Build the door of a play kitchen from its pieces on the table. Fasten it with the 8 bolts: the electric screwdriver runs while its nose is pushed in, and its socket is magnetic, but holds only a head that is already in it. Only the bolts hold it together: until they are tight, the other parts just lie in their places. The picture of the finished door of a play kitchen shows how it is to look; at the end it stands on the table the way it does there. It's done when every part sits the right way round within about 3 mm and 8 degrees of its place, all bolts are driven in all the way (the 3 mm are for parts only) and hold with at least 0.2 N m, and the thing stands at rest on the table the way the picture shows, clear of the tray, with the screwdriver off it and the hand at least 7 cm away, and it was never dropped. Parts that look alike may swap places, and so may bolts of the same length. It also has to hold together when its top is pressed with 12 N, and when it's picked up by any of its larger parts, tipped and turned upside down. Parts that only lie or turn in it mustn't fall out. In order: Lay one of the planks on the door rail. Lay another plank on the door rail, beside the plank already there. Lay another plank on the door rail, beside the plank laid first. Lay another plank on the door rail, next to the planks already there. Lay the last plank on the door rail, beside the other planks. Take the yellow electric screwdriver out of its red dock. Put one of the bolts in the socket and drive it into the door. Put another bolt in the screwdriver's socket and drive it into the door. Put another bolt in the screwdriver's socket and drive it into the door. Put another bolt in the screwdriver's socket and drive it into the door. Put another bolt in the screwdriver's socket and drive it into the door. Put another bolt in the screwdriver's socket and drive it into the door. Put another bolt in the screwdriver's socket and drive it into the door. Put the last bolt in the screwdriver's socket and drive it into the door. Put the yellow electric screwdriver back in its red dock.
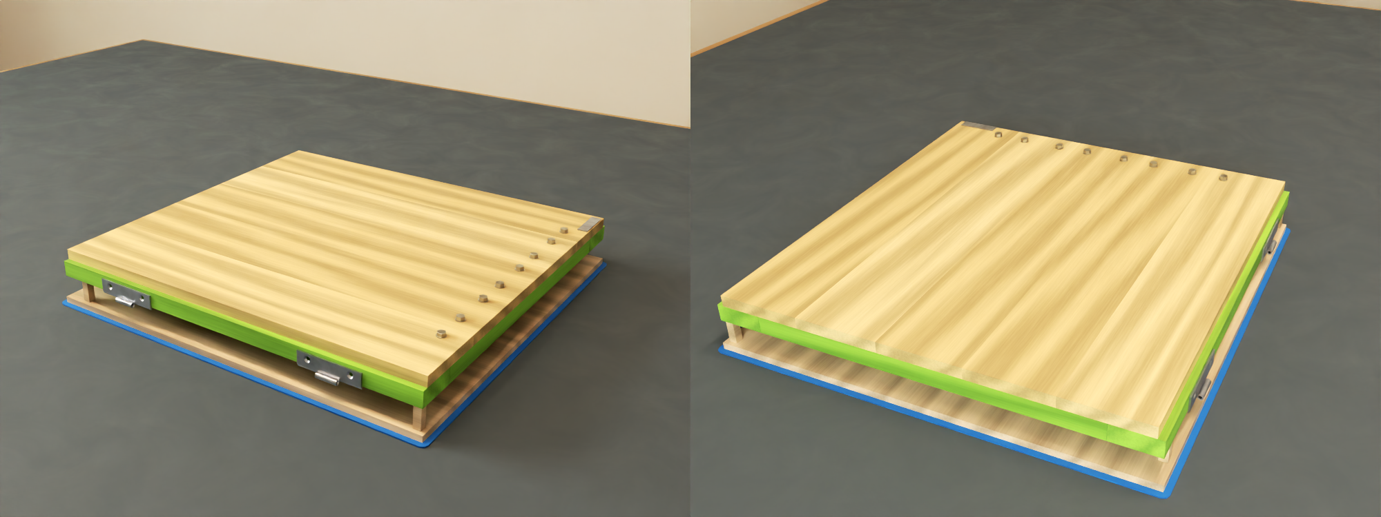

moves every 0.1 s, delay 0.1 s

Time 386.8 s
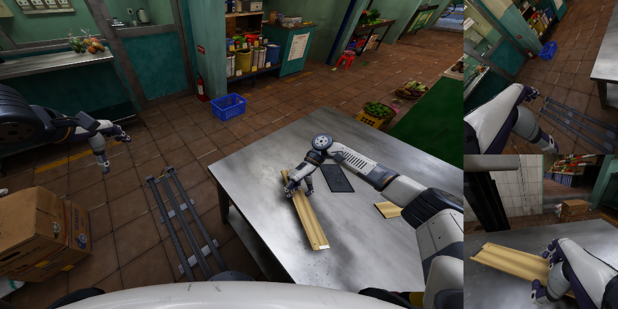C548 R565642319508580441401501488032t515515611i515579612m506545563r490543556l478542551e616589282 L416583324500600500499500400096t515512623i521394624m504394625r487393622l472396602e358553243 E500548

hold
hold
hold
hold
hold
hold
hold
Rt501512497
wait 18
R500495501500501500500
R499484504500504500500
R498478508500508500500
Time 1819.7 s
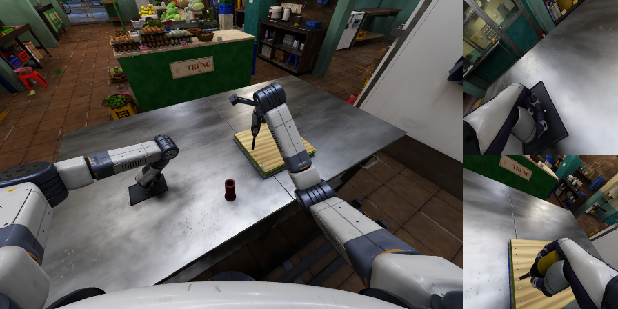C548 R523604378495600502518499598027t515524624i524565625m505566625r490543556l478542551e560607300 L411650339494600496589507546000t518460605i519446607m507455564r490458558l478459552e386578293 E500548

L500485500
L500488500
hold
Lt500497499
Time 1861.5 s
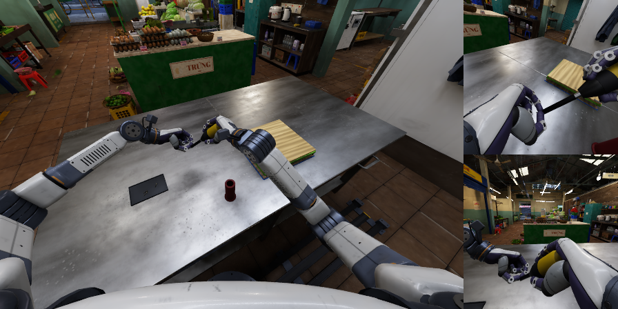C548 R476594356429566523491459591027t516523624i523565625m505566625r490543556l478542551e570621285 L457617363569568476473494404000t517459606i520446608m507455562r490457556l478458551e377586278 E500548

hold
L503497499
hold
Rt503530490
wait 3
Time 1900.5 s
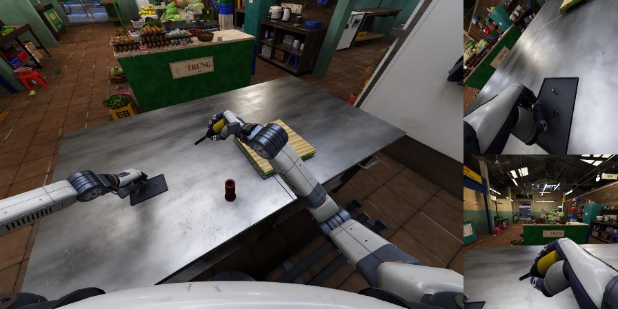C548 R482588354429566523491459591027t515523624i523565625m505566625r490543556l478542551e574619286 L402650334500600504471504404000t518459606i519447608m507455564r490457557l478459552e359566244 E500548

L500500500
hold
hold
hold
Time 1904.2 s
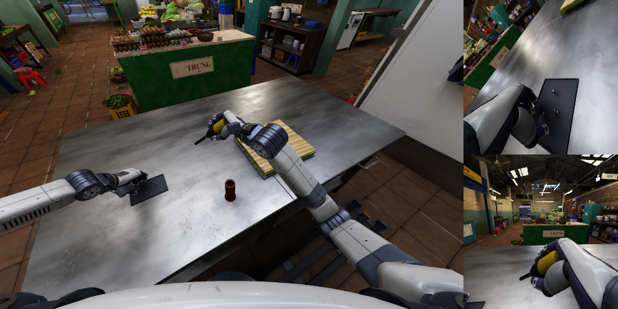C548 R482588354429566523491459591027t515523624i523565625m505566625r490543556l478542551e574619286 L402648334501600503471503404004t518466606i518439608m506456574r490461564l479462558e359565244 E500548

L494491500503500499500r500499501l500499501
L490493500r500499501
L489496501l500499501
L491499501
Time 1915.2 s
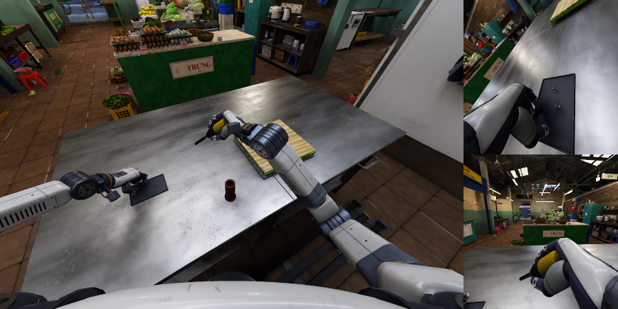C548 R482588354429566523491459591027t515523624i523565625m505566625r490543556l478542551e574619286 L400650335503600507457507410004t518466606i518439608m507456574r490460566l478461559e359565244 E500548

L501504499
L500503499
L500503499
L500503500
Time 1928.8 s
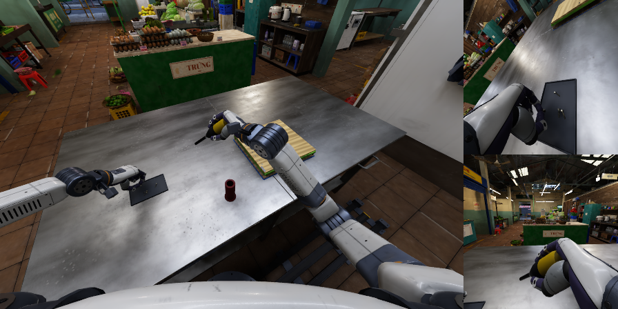C548 R482588354429566523491459591027t515523624i523565625m505566625r490543556l478542551e574619286 L401645335503600506457507410000t518459606i519446608m507455564r490458557l478459552e358563243 E500548

Li501504498
hold
hold
Lt500496498
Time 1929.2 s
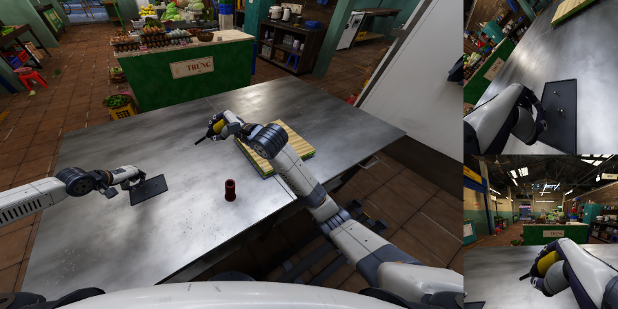C548 R482588354429566523491459591027t515523624i523565625m505566625r490543556l478542551e574619286 L401645335503600506457507410000t518459606i519447608m507455564r490458557l478459552e358563243 E500548

hold
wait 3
Li500503498
hold
hold
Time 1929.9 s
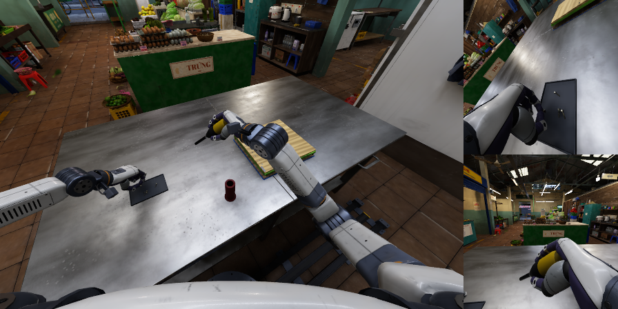C548 R482588354429566523491459591027t515523624i523565625m505566625r490543556l478542551e574619286 L401645335503600506457507410000t518459606i519447608m507455564r490458557l478459552e358563243 E500548

hold
hold
L500495500
R500500500 L500484501
R499500500 L504475504498500497500
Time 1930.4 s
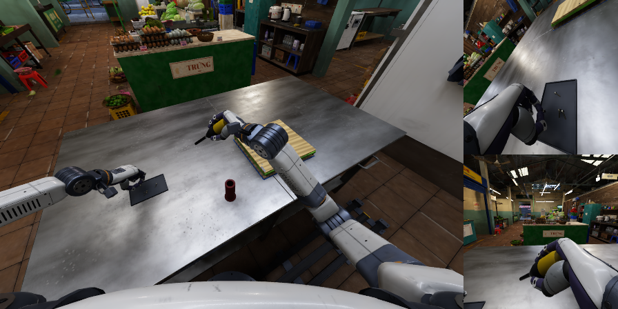C548 R482588354429566523491459591027t515523624i523565625m505566625r490543556l478542551e574619286 L401643335503600506457506410000t518459606i519447608m507455564r490458557l478459552e358562242 E500548

R498501500 L513475509496499493500
R498502500 L521481514495499490500
R497503501 L525487517494499488500
R497502501 L526490517493500486500
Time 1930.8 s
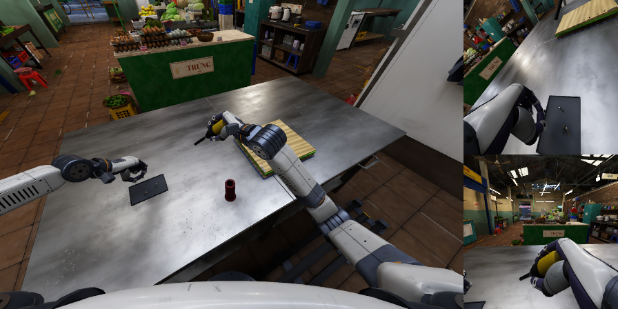C548 R481589354429566523491459591027t515523624i523565625m505566625r490543556l478542551e573619286 L409634340516599499459506409000t518459606i519447608m507455564r490458557l478459552e359565246 E500548

R497502501 L526491517493499486500
R497502501 L527492516493499487500
R496503501 L527493516493499487500
R496504501 L527494516494499486500
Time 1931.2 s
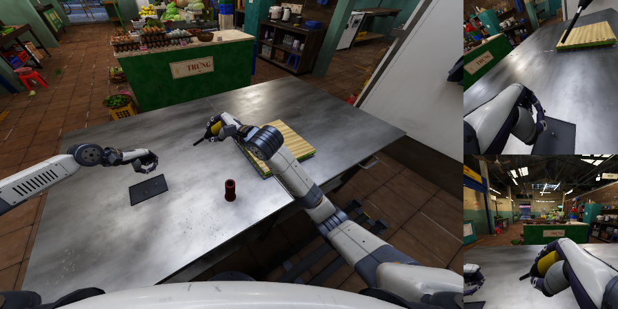C548 R480590355429566523491459591027t515523624i523565625m505566625r490543556l478542551e572620286 L421631346535593489461504408000t518459606i519447608m507455564r490458557l478459552e362574255 E500548

R495504501 L527493516494499486500
R496504502 L527493516493499486500
R496504501 L527492516493499486500
R497504501 L527492517494499487500
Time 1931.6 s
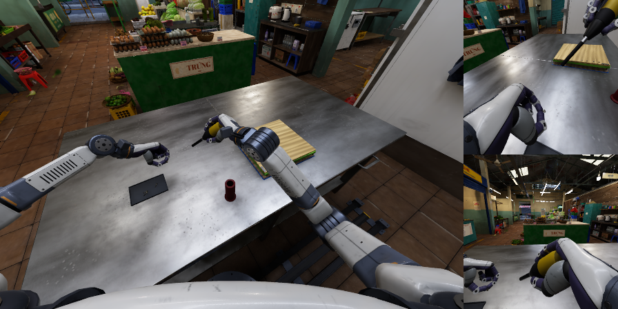C548 R478592356429566523491459591027t515523624i523565625m505566625r490543556l478542551e571620285 L433627353553583481463503407000t518459606i519447608m507455564r490458557l478459552e368582264 E500548

R497502501 L528493517494499487500e515514522
R497502501 L529494517494499486500
R497502500 L528494517494499486500
R498502500 L526493515494499487500
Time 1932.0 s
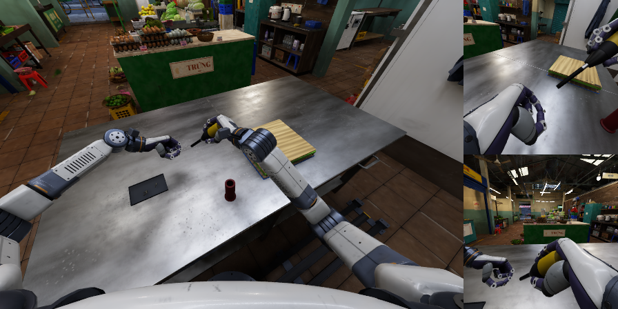C548 R476593356429566523491459591027t515523624i523565625m505566625r490543556l478542551e570621285 L446624360568569475465501406000t518459606i519447608m507455564r490458557l478459552e375588273 E500548

R498501500 L523493513495499489500
R499501500t504530490 L519495510496499491500
R499501500 L510498505
R499500500
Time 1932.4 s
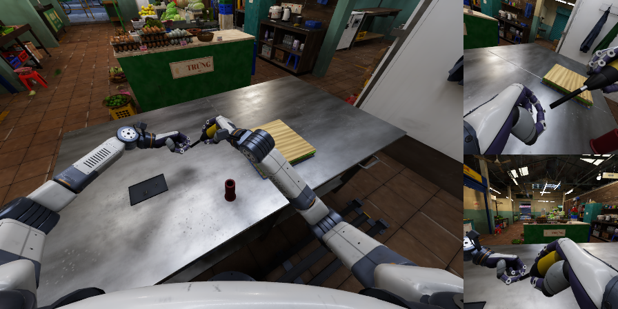C548 R476594356429566523491459591027t515523624i523565625m505566625r490543556l478542551e569621285 L454621364577558472465500406000t518459606i519447608m507455564r490458557l478459552e380592278 E500548

L499499500
hold
hold
hold
hold
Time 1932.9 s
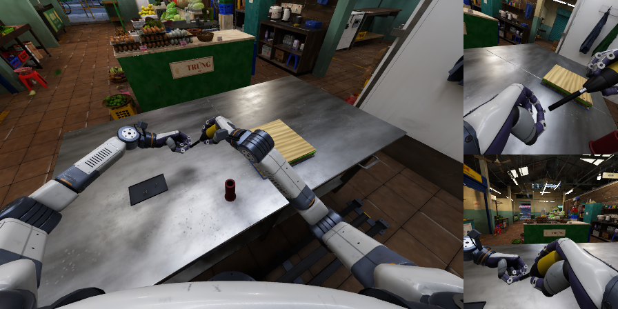C548 R475594356429566523491459591027t515523624i523565625m505566625r490543556l478542551e569621285 L453621364577558472466500406000t518459606i519447608m507455564r490458557l478459552e380592278 E500548

hold
hold
hold
hold
hold
hold
hold
Rt503530490
hold
hold
hold
hold
hold
hold
L500500499
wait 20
Li501503499
hold
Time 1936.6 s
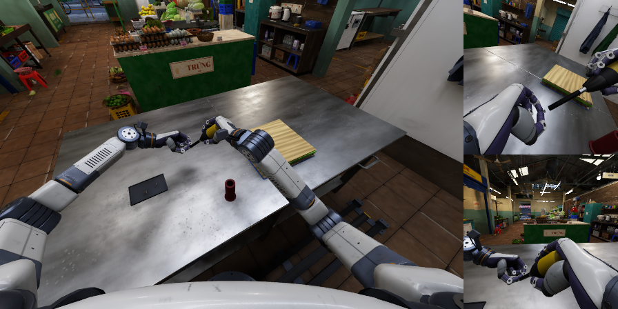C548 R475594356429566523491459591027t515523624i523565625m505566625r490543556l478542551e569621285 L453621364577558472466500406000t518459606i519447608m507455564r490458557l478459552e380592278 E500548

hold
Lt501496497
hold
hold
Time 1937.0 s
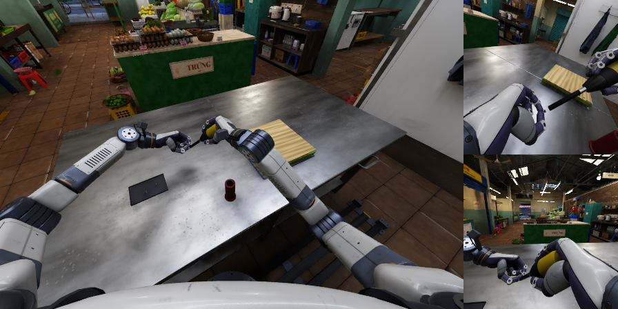C548 R475594356429566523491459591027t515523624i523565625m505566625r490543556l478542551e569621285 L453621364577558472466500406000t518459606i520447608m507455564r490458557l478459552e380592278 E500548

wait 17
Rt502530490
hold
hold
hold
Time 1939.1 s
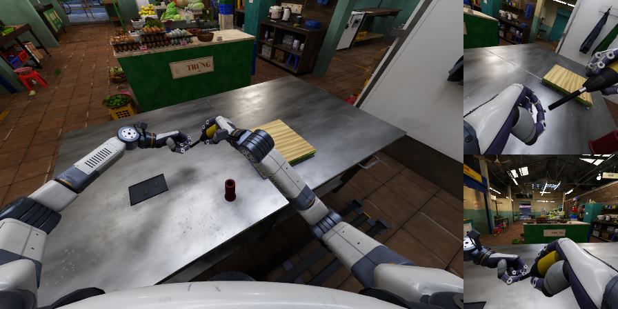C548 R475594356429566523491459591027t514523624i523565625m505566625r490543556l478542551e569621285 L453621364577558472466500406000t518459606i520447608m507455564r490458557l478459552e380592278 E500548

hold
Rt503530490
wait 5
Rt504530490
hold
hold
hold
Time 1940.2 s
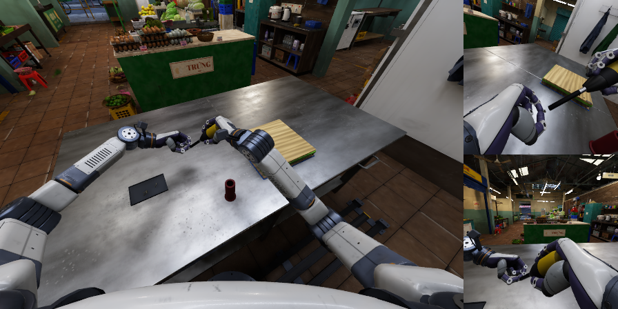C548 R475594356429566523491459591027t515523624i523565625m505566625r490543556l478542551e569621285 L453621364577558472466500406000t518459606i520447608m507455564r490458557l478459552e380592278 E500548

hold
Lt502496497
hold
hold
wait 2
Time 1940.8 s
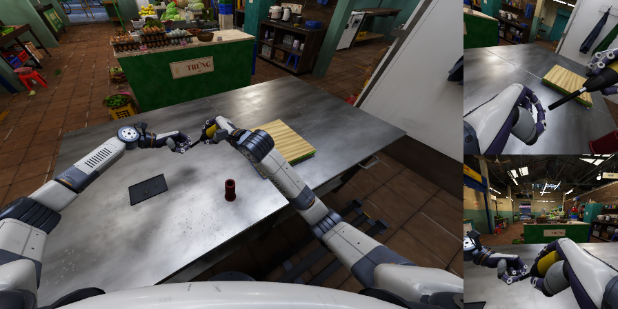C548 R475594356429566523491459591027t515523624i523565625m505566625r490543556l478542551e569621285 L453621364577558472466500406000t519459606i520447608m507455564r490458557l478459552e380592278 E500548

hold
hold
hold
hold
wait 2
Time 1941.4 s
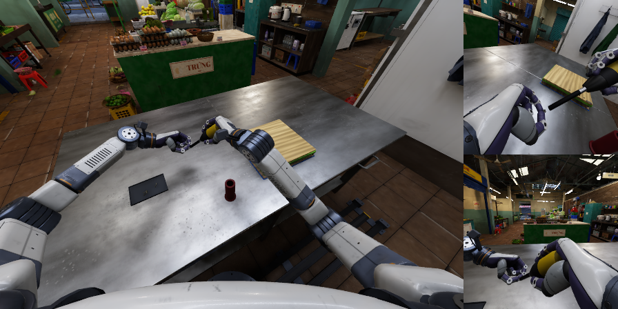C548 R475594356429566523491459591027t515523624i523565625m505566625r490543556l478542551e569621285 L453621364577558472466500406000t519459606i520447608m507455564r490458557l478459552e380592278 E500548

hold
hold
hold
hold
Lt500496498
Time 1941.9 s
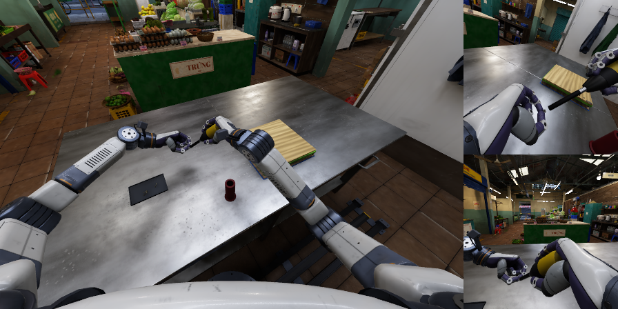C548 R475594356429566523491459591027t515523624i523565625m505566625r490543556l478542551e569621285 L453621364577558472466500406000t519459606i520447608m507455564r490458557l478459552e380592278 E500548

hold
hold
Lt500496497
hold
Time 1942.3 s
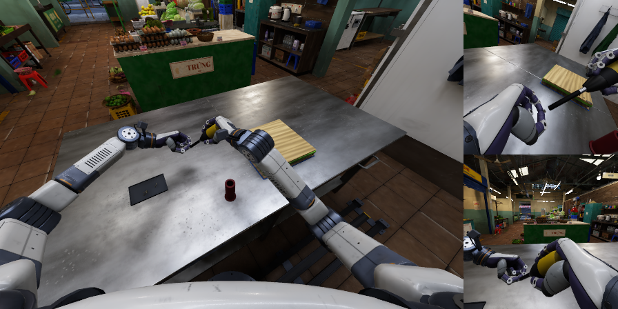C548 R475594356429566523491459591027t515523624i523565625m505566625r490543556l478542551e569621285 L453621364577558472466500406000t519459606i520447608m507455564r490458557l478459552e380592278 E500548

hold
hold
hold
hold
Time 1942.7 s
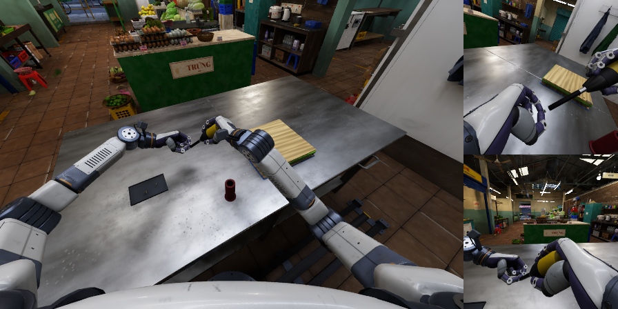C548 R475594356429566523491459591027t515523624i523565625m505566625r490543556l478542551e569621285 L453621364577558472466500406000t519459606i520447608m507455564r490458557l478459552e380592278 E500548

hold
hold
hold
hold
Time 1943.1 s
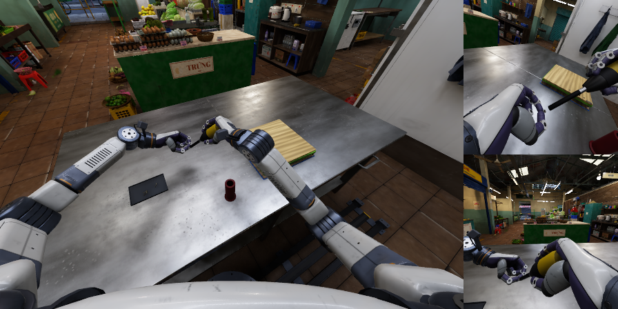C548 R475594356429566523491459591027t515523624i523565625m505566625r490543556l478542551e569621285 L453621364577558472466500406000t519459606i520447608m507455564r490458557l478459552e380592278 E500548

Li500503498
hold
hold
Lt501496498
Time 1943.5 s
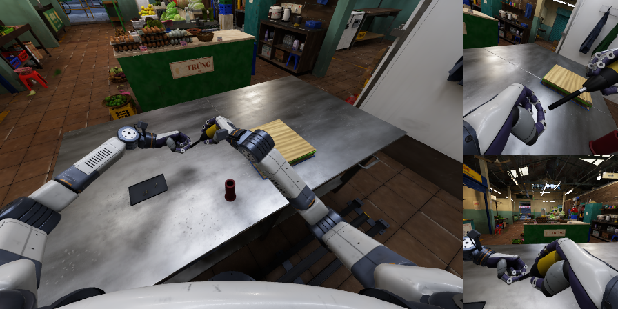C548 R475594356429566523491459591027t515523624i523565625m505566625r490543556l478542551e569621285 L453621364577558472466500406000t518459605i519446608m507455564r490458557l478459552e380592278 E500548

hold
hold
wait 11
Lt500497499
hold
